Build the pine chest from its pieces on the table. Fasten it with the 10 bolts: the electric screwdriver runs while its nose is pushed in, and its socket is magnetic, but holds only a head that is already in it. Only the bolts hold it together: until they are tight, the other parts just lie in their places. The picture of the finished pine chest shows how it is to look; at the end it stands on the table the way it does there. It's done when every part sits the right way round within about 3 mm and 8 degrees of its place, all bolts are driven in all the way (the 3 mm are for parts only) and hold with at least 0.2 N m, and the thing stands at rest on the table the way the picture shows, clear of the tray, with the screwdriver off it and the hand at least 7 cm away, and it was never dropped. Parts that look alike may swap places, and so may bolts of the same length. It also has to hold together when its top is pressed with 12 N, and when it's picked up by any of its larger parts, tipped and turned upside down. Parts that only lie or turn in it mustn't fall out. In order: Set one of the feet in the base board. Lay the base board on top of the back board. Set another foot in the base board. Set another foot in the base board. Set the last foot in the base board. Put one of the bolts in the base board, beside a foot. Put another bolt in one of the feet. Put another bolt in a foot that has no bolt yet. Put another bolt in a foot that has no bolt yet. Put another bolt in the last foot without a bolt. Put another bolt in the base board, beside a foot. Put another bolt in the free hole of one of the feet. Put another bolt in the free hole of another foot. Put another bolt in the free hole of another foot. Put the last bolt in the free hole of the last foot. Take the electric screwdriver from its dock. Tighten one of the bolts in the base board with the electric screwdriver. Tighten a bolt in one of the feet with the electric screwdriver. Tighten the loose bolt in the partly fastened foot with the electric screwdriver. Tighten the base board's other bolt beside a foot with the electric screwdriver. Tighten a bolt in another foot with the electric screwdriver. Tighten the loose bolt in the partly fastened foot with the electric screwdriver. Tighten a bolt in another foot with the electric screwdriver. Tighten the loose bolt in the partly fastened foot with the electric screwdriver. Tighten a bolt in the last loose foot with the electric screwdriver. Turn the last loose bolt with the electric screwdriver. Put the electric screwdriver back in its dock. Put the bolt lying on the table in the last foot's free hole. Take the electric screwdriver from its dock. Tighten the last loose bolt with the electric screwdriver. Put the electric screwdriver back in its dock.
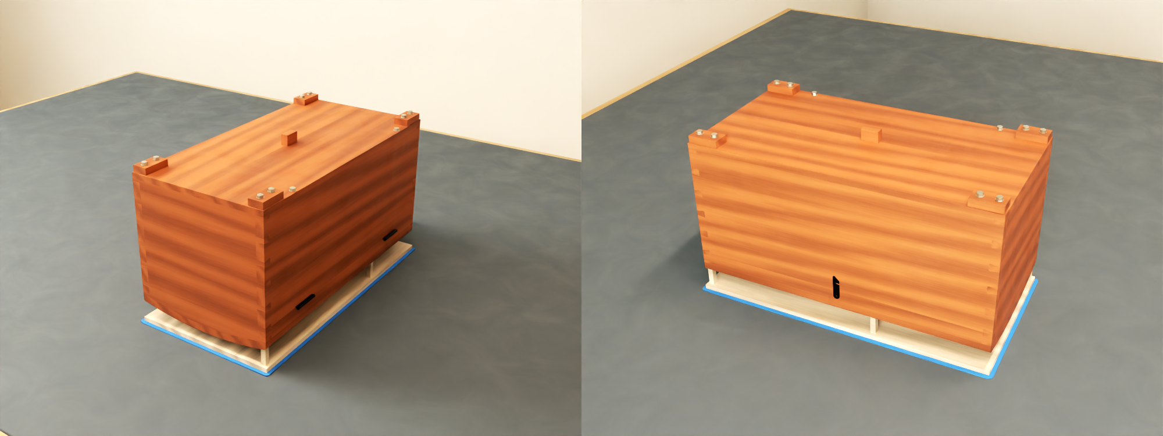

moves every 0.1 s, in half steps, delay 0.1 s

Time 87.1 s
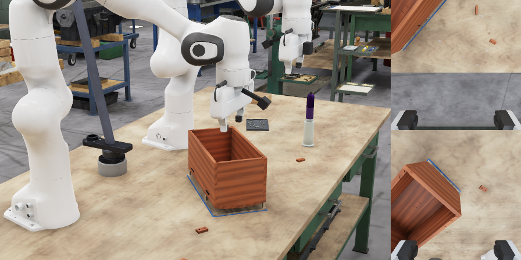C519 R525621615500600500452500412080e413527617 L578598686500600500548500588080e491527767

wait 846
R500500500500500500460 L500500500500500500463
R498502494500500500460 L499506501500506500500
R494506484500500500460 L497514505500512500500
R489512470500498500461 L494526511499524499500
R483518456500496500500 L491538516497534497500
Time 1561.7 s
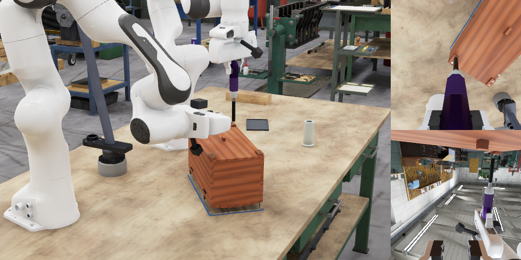C519 R515620640568507573427501568025e404526615 L531602697500600500431500428028e470531798

hold
hold
hold
hold
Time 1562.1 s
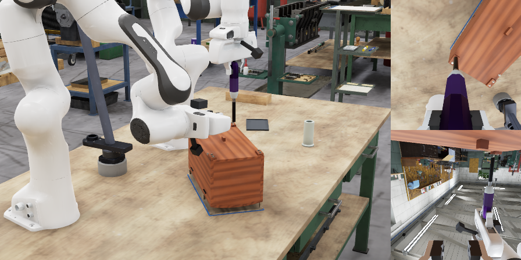C519 R515620640568507573427501568025e404526615 L531603697501600500431501428028e470531799

hold
hold
hold
L500498500
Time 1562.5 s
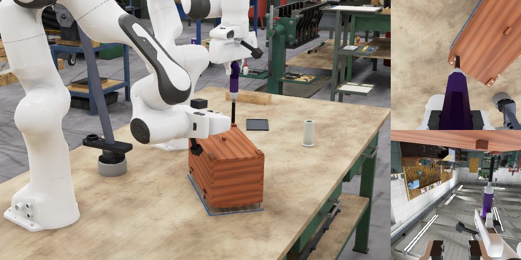C519 R515620640568507573427501568025e404526615 L531603697499600500431499428029e470531799

hold
hold
hold
hold
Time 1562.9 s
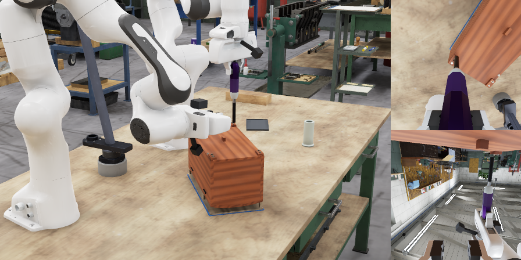C519 R515620640568507573427501568025e404526615 L531603697500600500431500428028e470531799

hold
hold
hold
hold
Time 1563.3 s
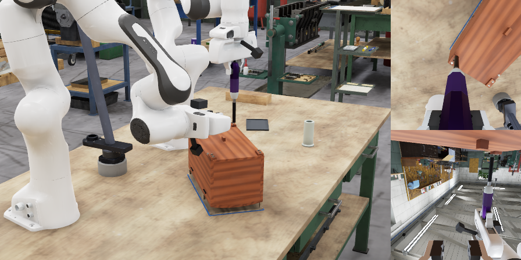C519 R515620640568507573427501568025e404526615 L531603697500600500431500428028e470531799

hold
hold
hold
hold
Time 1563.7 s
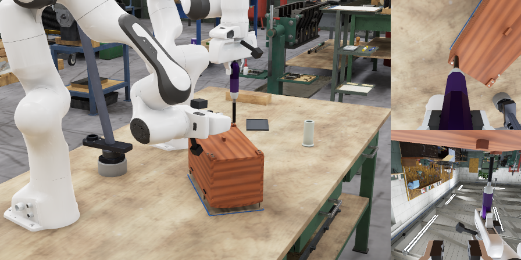C519 R515620640568507573427501568025e404526615 L531603697500600500431500428028e470531799

hold
hold
hold
hold
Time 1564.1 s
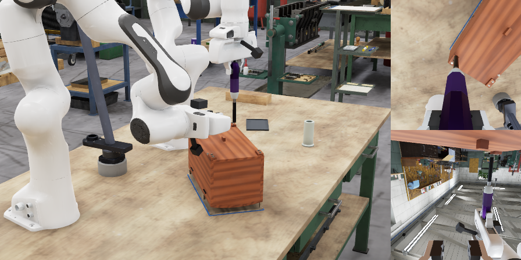C519 R515620640568507573427501568025e404526615 L531603697500600500431500428028e470531799

hold
hold
hold
hold
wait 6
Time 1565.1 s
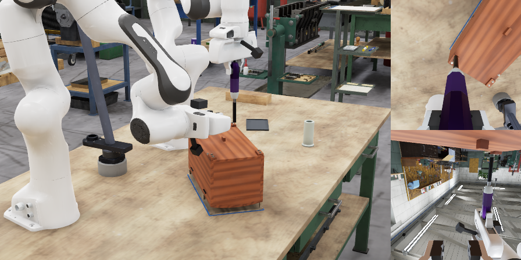C519 R515620640568507573427501568025e404526615 L531603697500600500431500428028e470531799

hold
hold
hold
hold
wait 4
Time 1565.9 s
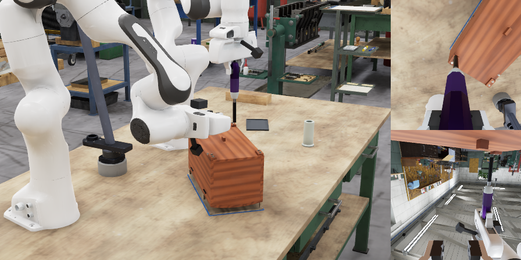C519 R515620640568507573427501568025e404526615 L531603697500600500431500428028e470531799

hold
hold
hold
hold
hold
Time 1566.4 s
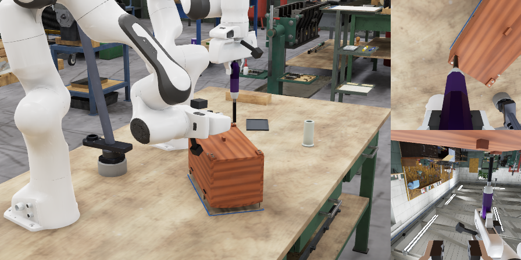C519 R515620640568507573427501568025e404526615 L531603697500600500431500428028e470531799

hold
hold
hold
hold
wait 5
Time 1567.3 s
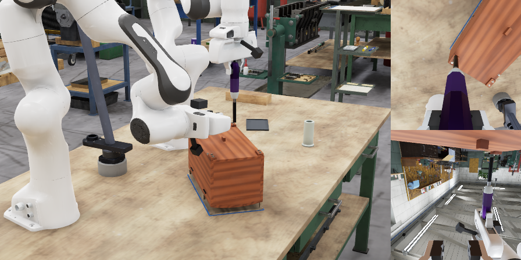C519 R515620640568507573427501568025e404526615 L531602697500600500431500428028e470531799

hold
hold
hold
hold
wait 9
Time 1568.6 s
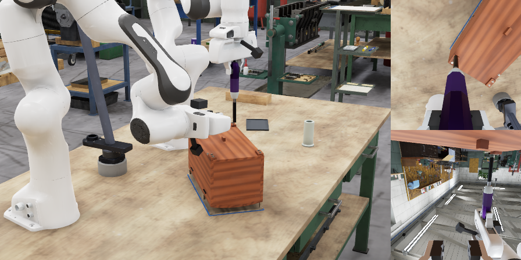C519 R515620640568507573427501568025e404526615 L531602697500600500431500428028e470531798

hold
hold
hold
hold
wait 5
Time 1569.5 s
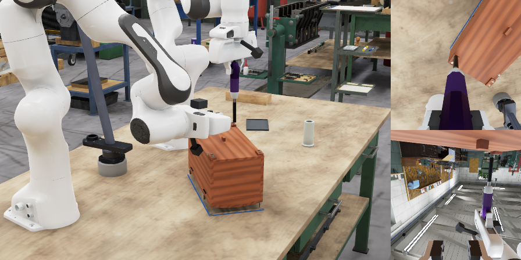C519 R515620640568507573427501568025e404526615 L531602697500600500431500428028e470531798

hold
hold
hold
hold
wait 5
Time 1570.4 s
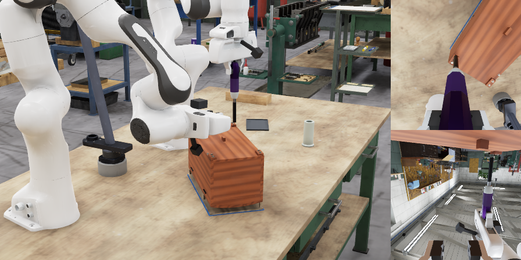C519 R515620640568507573427501568025e404526615 L531602697500600500431500428028e470531798

hold
hold
hold
hold
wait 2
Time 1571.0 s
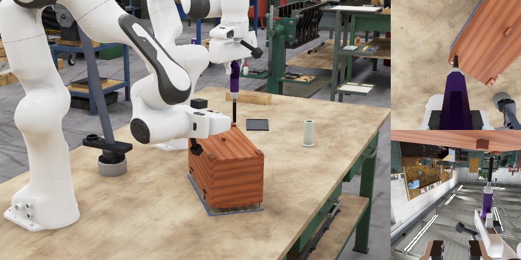C519 R515620640568507573427501568025e404526615 L531602697500600500431500428028e470531799

hold
hold
hold
hold
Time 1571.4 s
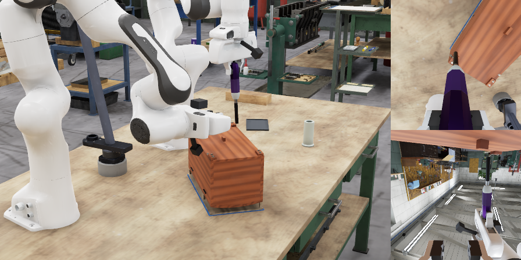C519 R515620640568507573427501568025e404526615 L531603697499600501431500428028e470530798

hold
hold
hold
hold
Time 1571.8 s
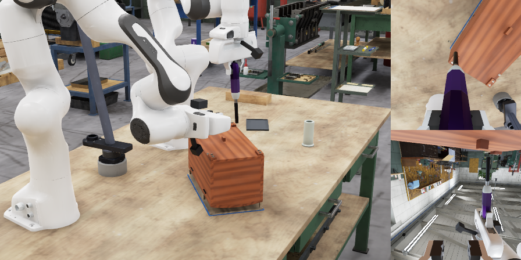C519 R515620640568507573427501568025e404526615 L531603697500600501431500428028e470530798

hold
hold
hold
hold
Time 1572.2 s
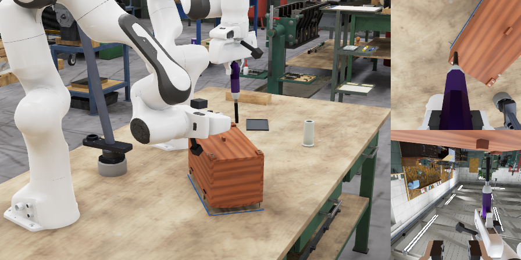C519 R515620640568507573427501568025e404526615 L531603697500600501431500428028e470530798

hold
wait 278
L503496500501496501500
L507494502503492503500
L517490504504486504500
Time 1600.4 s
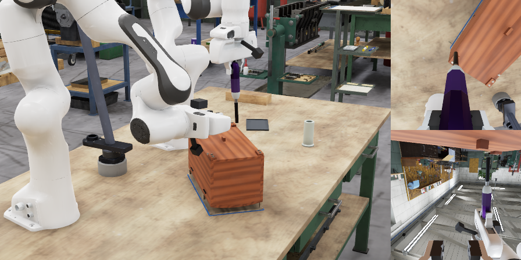C519 R515620640568507573427501568025e404526615 L532602697498600502433500426028e471530797

L527486503507480507500
L535486506506476510500
L539490508508472512500
L541498507508472512500
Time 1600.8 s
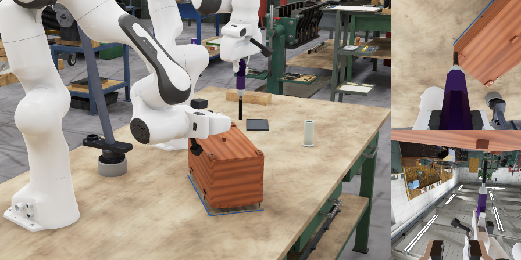C519 R515620640568507573427501568025e403526615 L539600698491599505447500415028e474528792

L539508505508474512500
L531522505505478509500
L520534501502486506500
L507544499501492504500
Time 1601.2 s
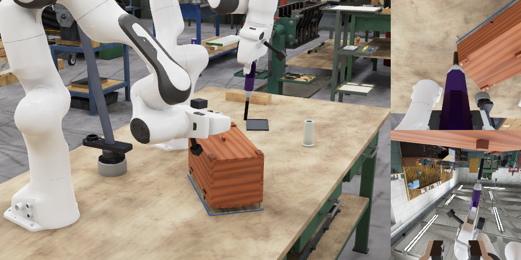C519 R515620640568507573427501568025e403526615 L545604699483598507461500408028e478527785

L497550500
L492556500
L490556498
L490556498
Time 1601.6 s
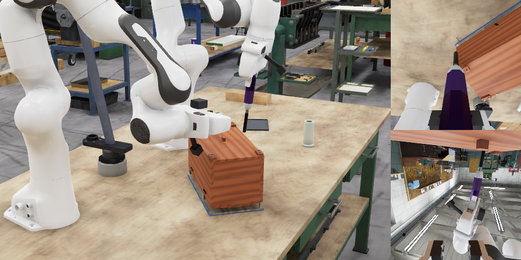C519 R515620640568507573427501568025e403526615 L544616699482598507463500407028e480526783

L490556498
L493556498
L493554498
L493552498
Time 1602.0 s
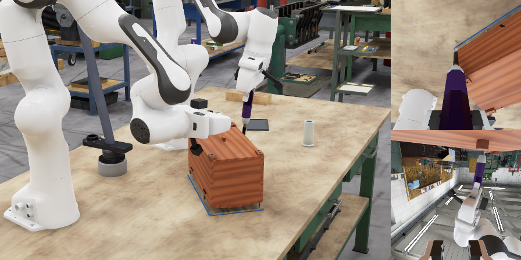C519 R515620640568507573427501568025e403526615 L542628699482598507463500407028e483526779

L493546498
L494538500
L494530500
L494520500
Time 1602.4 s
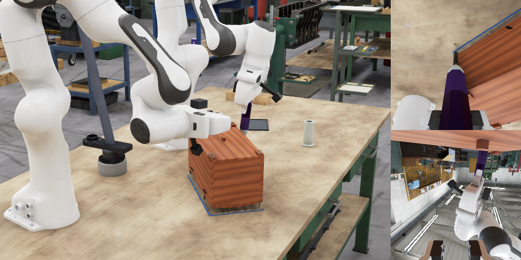C519 R515620640568507573427501568025e403526615 L541637698482598507463500407028e486526775

L497512500
L500504500
L500502500
hold
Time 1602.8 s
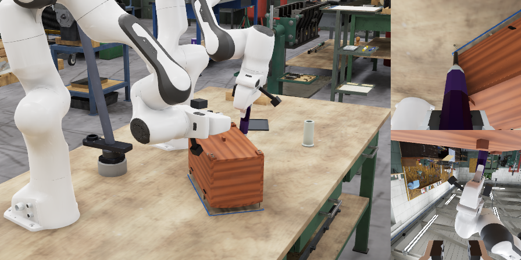C519 R515620640568507573427501568025e403526615 L541639698482598507463500407028e486526774

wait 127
L500500500
L500502500
L503506500
L503510500
L504514502
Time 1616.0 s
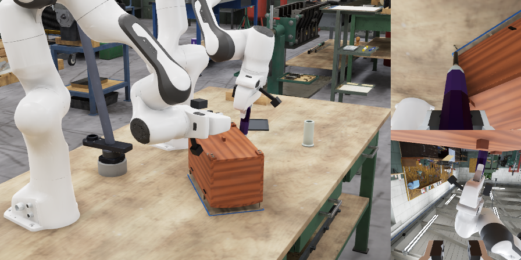C519 R515620640568507573427501568025e404526615 L541640698482598507462500407028e487526773

L504518502
L504520502
L504520502
L504518502
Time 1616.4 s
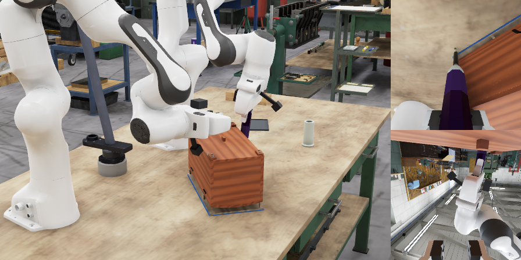C519 R515620640568507573427501568025e403526615 L542644699482598507463500407028e489526770

L504514499
L503510500
L501506499
L500504500
